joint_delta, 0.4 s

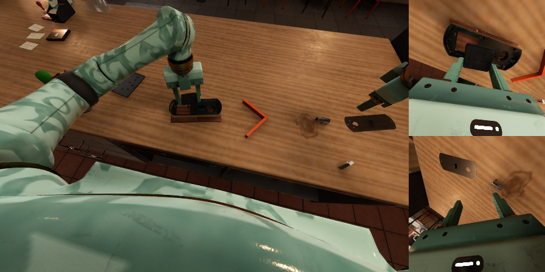R joints 74 66 -57 110 97 -121 37, 532 -423 187, 33 -32 -89, -57 68 -46, 69. L joints 68 33 -57 106 126 -137 -45, 465 141 112, -11 -9 -99, 35 -94 5, 59. Torso joints 255. Base. Camera 160 13 506, 40 9 -91, 23 -97 0

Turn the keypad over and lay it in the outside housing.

R511489485482517461531500 L425530521574407474455490 B500500500
